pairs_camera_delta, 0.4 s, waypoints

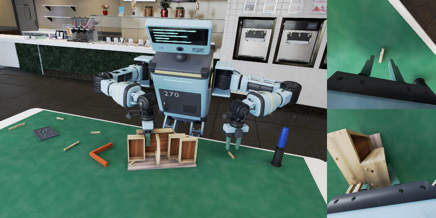R -78 157 1040, -2 93 38, -14 -38 92, 32. L 347 190 1080, -3 92 38, 99 -3 16, 40. Base. Camera 1386, 3 -93 -38

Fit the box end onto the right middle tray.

R: position x=+0 y=+6 z=+2 rotation rx=-0.1 ry=+0.7 rz=-0.5 grip=-10
